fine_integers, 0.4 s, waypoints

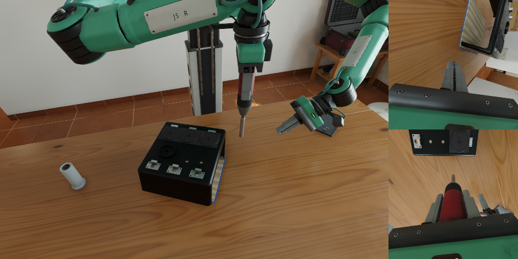R 543 -22 340, 0 0 -100, -97 26 0, 36. L 477 148 108, 0 -81 -59, -24 -57 79, 2. Camera 964 -194 624, -74 7 -67, 16 98 -8
54287,-2181,34043,-19094,24945,-56,3615,47675,14765,10838,21864,-2660,1305,163

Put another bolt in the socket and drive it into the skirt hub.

54265,-2176,34151,-19098,24935,-47,37,50026,8868,12426,19010,-7250,4591,27
